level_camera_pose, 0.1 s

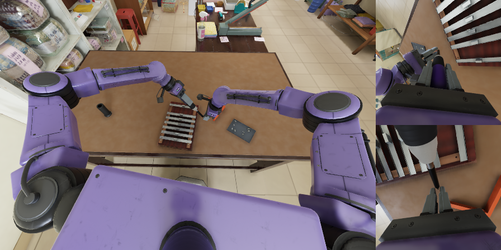R 108 641 402, -23 97 6, 24 0 97, 11. L 0 531 430, 63 76 -14, -50 54 68, 31. Base. Camera 700, 0 88 48, 100 0 0
R527660350477597506524500597011 L500633357563576486450554568031 B500500500

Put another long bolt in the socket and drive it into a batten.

R528662350477597506523500597011 L499631358563576486451554568021
